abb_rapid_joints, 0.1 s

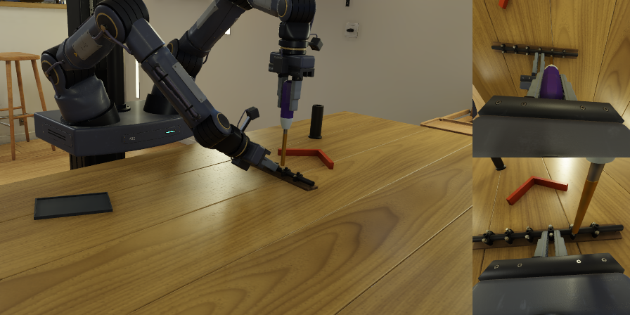R joints -4 67 5 83 64 35 48, 559 91 24, 14 84 -53, 99 -16 0, 11. L joints -15 52 5 55 -23 81 -76, 602 87 194, -1 -1 -100, 99 -16 -1, 32. Torso joints 455. Base. Camera 1265 -798 397, -65 70 -30, 72 69 5
T_ROB_R: MoveAbsJ [-4.4,66.6,5.3,82.7,64.3,35.0,47.8], vmax, fine, tool0;
T_ROB_R: g_MoveTo 11.0;
T_ROB_L: MoveAbsJ [-14.9,51.5,5.0,54.8,-23.2,81.0,-76.2], vmax, fine, tool0;
T_ROB_L: g_MoveTo 31.6;
Set_torso [454.9];
Set_base [0.0,0.0,0.0];

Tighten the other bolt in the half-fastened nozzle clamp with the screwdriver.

T_ROB_R: MoveAbsJ [-4.5,66.8,5.3,82.6,64.2,34.8,47.9], vmax, fine, tool0;
T_ROB_R: g_MoveTo 7.6;
T_ROB_L: MoveAbsJ [-14.5,51.2,5.0,55.8,-23.2,80.1,-76.3], vmax, fine, tool0;
T_ROB_L: g_MoveTo 0.0;
Set_base [0.1,0.0,0.0];
